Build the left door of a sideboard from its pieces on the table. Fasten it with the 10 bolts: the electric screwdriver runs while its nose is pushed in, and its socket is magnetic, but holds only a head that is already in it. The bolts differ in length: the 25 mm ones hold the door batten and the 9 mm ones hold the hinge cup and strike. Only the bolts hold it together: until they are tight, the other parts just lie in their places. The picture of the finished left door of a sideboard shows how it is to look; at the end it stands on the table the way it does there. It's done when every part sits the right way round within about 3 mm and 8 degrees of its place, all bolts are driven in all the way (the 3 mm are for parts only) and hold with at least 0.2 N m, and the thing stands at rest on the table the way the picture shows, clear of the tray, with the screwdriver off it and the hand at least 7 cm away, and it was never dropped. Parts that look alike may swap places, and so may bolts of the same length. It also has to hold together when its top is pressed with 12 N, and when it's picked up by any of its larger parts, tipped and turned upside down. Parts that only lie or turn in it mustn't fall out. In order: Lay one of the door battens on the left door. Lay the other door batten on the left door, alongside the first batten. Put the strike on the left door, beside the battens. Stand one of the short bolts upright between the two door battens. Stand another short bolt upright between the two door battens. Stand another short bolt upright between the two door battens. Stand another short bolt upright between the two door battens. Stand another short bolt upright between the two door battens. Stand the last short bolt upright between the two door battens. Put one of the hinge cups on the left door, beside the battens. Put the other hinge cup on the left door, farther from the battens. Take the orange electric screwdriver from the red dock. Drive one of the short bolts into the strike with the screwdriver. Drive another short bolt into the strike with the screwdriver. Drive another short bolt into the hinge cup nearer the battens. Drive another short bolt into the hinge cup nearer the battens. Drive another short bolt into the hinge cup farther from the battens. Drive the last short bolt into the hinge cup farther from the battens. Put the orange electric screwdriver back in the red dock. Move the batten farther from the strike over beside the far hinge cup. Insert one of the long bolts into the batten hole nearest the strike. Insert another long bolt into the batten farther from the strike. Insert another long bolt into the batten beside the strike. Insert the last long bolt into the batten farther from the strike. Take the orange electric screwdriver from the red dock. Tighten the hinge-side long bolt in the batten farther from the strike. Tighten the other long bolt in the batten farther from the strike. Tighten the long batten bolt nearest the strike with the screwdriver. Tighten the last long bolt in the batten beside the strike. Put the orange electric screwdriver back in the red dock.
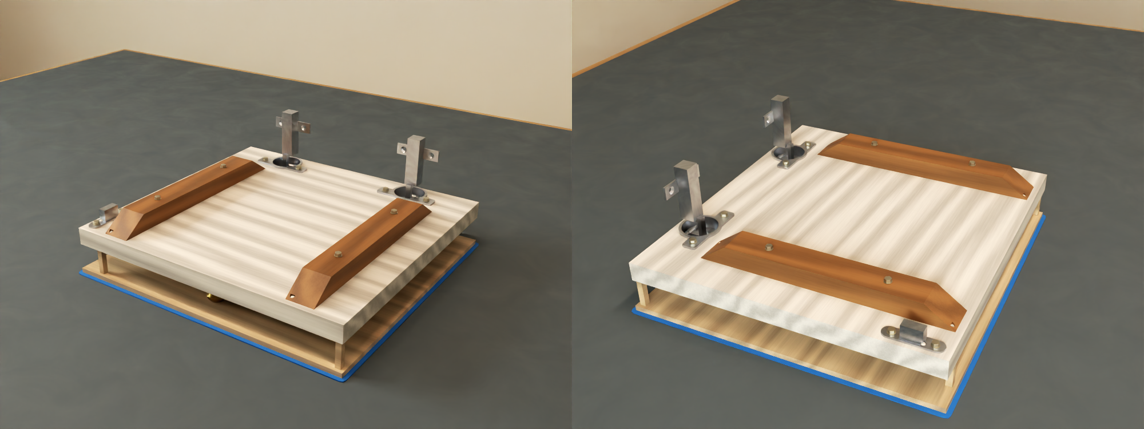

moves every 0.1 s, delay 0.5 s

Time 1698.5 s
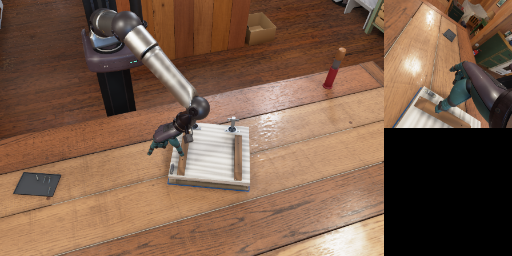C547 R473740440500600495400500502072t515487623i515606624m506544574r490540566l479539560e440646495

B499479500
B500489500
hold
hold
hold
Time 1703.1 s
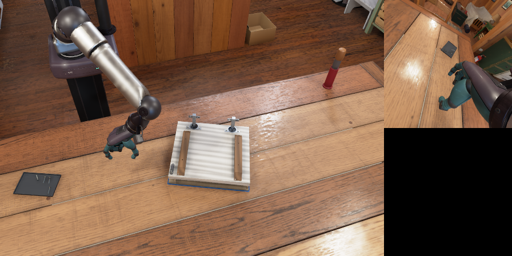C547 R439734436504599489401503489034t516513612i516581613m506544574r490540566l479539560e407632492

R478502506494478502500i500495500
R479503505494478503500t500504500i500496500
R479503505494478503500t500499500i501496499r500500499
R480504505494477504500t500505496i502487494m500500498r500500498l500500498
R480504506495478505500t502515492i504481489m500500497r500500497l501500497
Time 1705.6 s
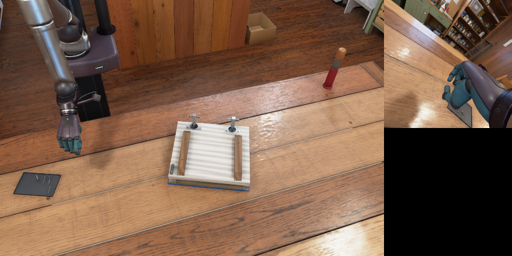C547 R399742443503596473526473407003t518534607i518560608m506543574r490540566l479539560e375615502

R483505499500478508500
R484505500501478508500
R484506500501478508500
R483505500501478508500
R483506500502478507500
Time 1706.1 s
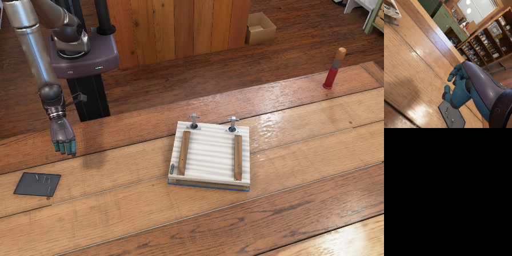C547 R392745443499596472558478422003t518534607i518560608m506543574r490540566l479539560e364616501

R483506500502478507500
R482506499503478507500
R483505499503477507500
R483506499504477506500
R483507499504477506500
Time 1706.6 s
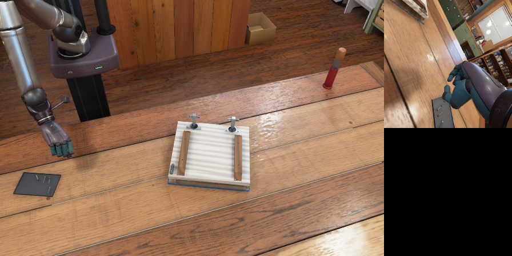C547 R385747442496596472583487445003t518534607i518560608m506543574r490540566l479539560e352619502

R483507498505477505500
R483507497505477504500
R482508497506477504500
R481508497506478503500
R482508497507478503500
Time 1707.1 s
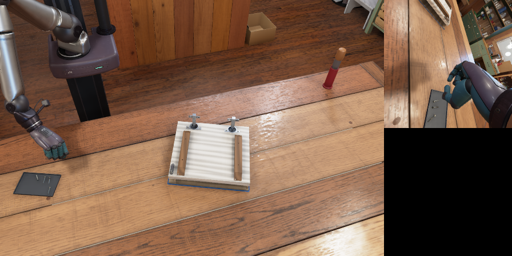C547 R378750442496597475596497472003t518534607i518560608m506543574r490540566l479539560e352622499

R483508496508478502500
R483509494508478501500
R483511493509478500500
R483513492509479499500
R483515490510480498500e506543474
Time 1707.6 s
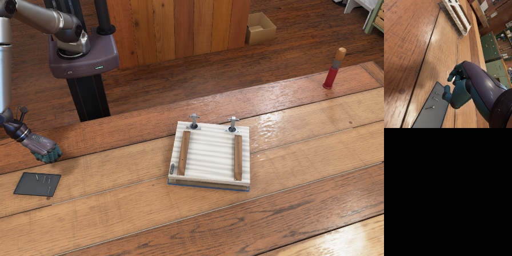C547 R369754440498598482599504509003t518534607i518560608m506543574r490540566l479539560e356629491

R485517488509483498500e510547474
R489521487507487498500e513548476
R493524488504492499500
R497522492e509532487
R498517496
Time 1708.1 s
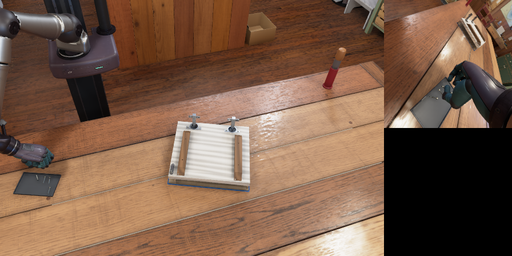C547 R363758437501600494592501538003t518534607i518560608m506543574r490540566l479539560e357643481

R500510499
R500504500
hold
hold
hold
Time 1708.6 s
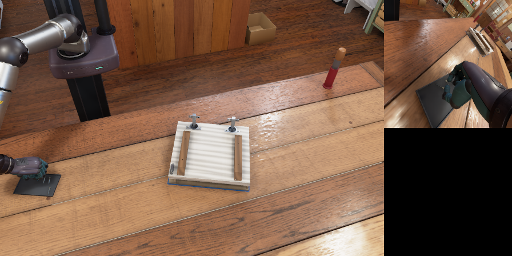C547 R359768432504600503585495552003t518534607i518560608m506543574r490540566l479539560e361659474

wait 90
R498502503500501500500
R496506504
R495508504
R497507503
R499506502
R500505502
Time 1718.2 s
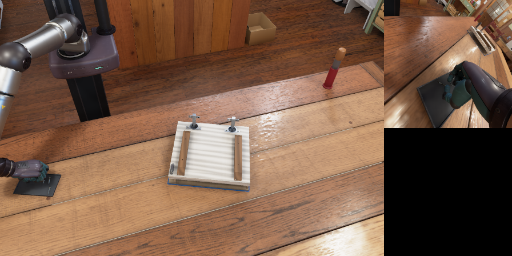C547 R359769432503600502586496551003t518534607i518560608m506543574r490540566l479539560e362660473

hold
R500502501
hold
hold
Rt500499501
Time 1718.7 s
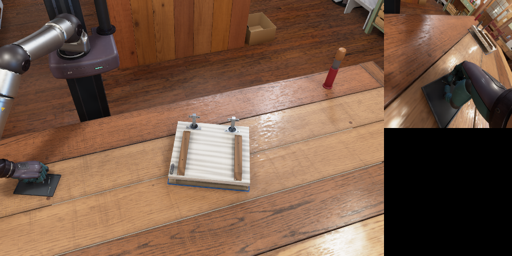C547 R357772433504600502586496551002t518534606i518560608m506543574r490540566l479539560e361662473

Rt500498501
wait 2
Rt500500501
Rt500502499i500498499m500500499r500500499l500500499
Rt501505498i501495498m500500497r500500497l501500497
hold
Rm500500497r500500497l501501497
Rt500502500i500498500m500500497r500500497l501500497
Rm500500497r500500497l500500498
Rt500502500i500498500m500500497r500500497l500500498
Rm500500497r500500497l500500498
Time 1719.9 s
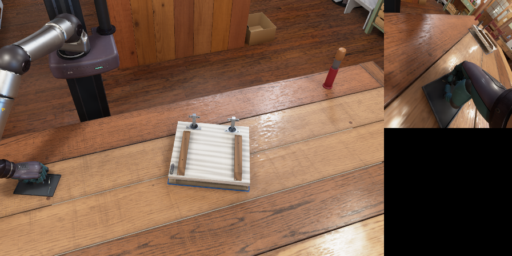C547 R357773433503600502586496551000t518537604i519557606m506543572r490540564l479539558e361663473

Rt500501501i500499501m500500497l500501498
Rt500502500i500498500m500501498r499501498
Rm500501498l500501499
Rm500501500r499502500l500501500
hold
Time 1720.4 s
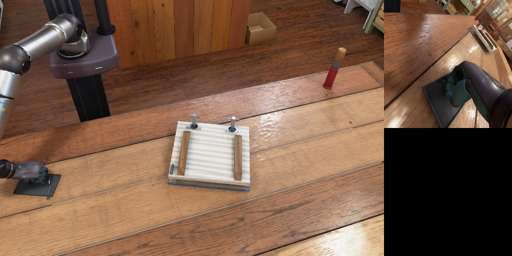C547 R357773433504600503586496551000t518540604i519554605m506543568r491540560l479539554e361663473

Rm500500501l500500501
Rm500500501
hold
R500502501
R501501501
R501499501
R500497501
R500494501
R500491501
R500489501t500503499i501497499m500500499
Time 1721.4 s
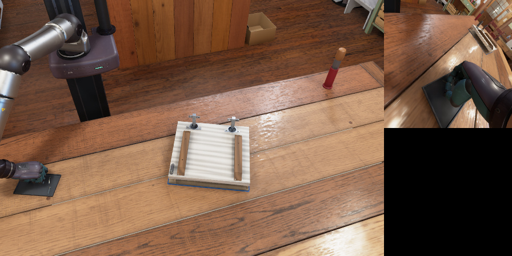C547 R357773433504600502586496551000t518540605i519554606m506544566r490542559l478541553e361663473

R501491501i501496499r500500499l500501499
Ri501496498m500500498r500501498l500501498
Rt500504498m500501498
Ri500496498r500501498
hold
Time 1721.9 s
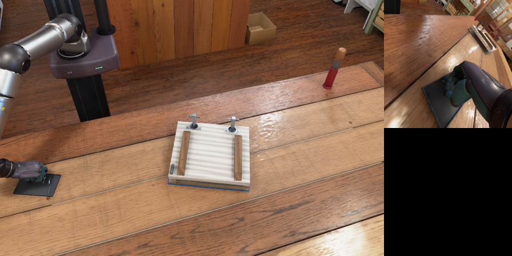C547 R357771433503600502586496551000t518541605i519554607m506544566r490542559l478541553e361661473

hold
hold
hold
hold
hold
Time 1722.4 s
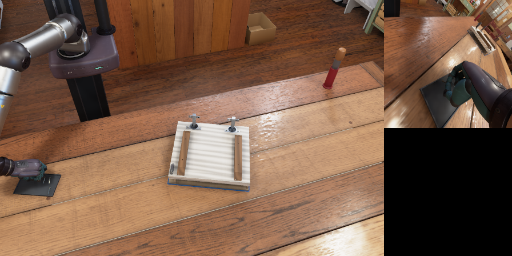C547 R358769433503600502586496551000t518541605i519553607m506545563r490543556l478542551e361660473

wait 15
Ri501496497
hold
hold
hold
hold
hold
hold
hold
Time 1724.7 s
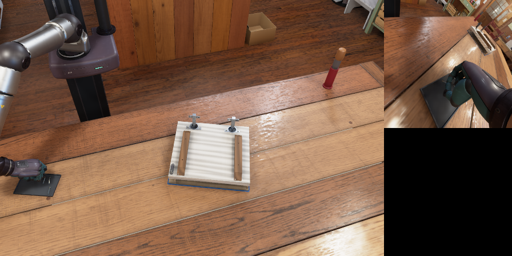C547 R358769433503600502586496551000t518541605i519553607m506545563r490543556l478542551e361660473

Rt501504499
hold
hold
Rt500504498
Ri501495497
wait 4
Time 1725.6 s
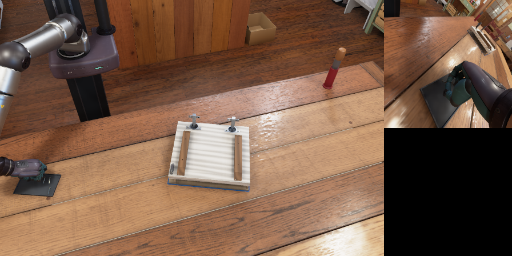C547 R358769433503600502586496551000t518541606i519554607m506545563r490543556l478542551e361660473

hold
R500499501t500503498i501496497
R500493501t500502499i501496498
R501485501i500497498
R511476501498499498500m500499501r500500501
R525469502495498496500t500501500m500499502r500499501l501500501
R542469503492496493500r500499502l501499502
R554472505490494490500i500498499m500500502r500499502e513465513
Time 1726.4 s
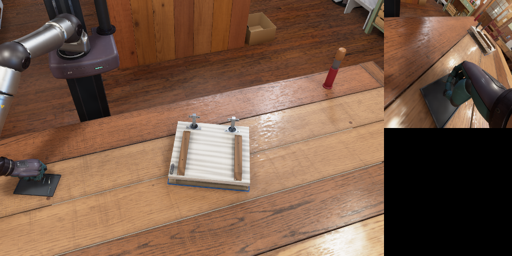C547 R358768433504600503586496551000t518541606i520554607m506545563r490543556l478542551e361659473

R561478506489492488500m500500502
R563482507488492487500r500500501l500500501
R565484507487492487500r500500501
R566485508487492487500m500500501l500500501e509481510
R566485509487492487500
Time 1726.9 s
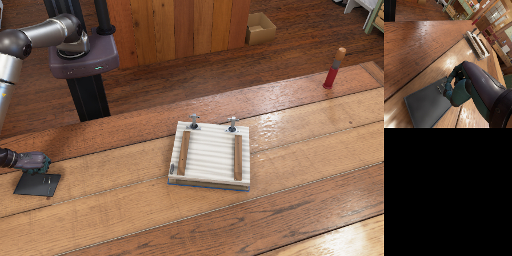C547 R370758434511599495583494555000t518541606i519554607m507544565r490542558l479541553e366647477

R564485509487492487500m500500501
R563486509487492487500
R563486509487492487500
R563487508487492487500m500500501r500500501e505497502
R563488507487492487500
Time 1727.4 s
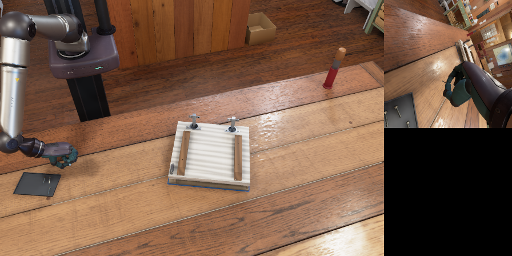C547 R399751436531593480574490566000t518541606i519554607m507544567r490542560l478541554e371637482

R563490506487492486500
R565491506487492486500
R565491506487492487500
R565491506487492487500e511513491
R565491506487492487500
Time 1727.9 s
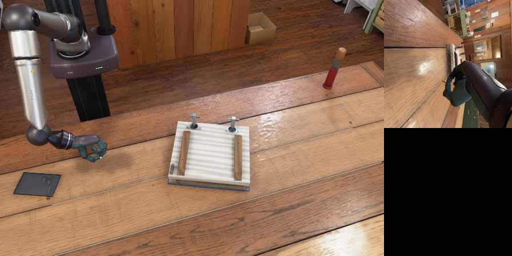C547 R430744440553578467562490578000t518541606i519554607m507544568r490542560l478541554e374634484

R565492505487492486500
R565494505487492486500
R565496506487492486500e518528487
R564500506487492487500
R562503506487492487500
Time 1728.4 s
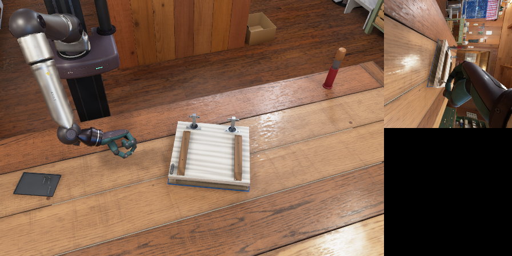C547 R460740442571559462551495586000t518541606i519554607m507544568r490542561l478541554e379638481

R552509505489494490500
R539516504492496493500
R523520503496498496500
R511520502e507525493
R503518501
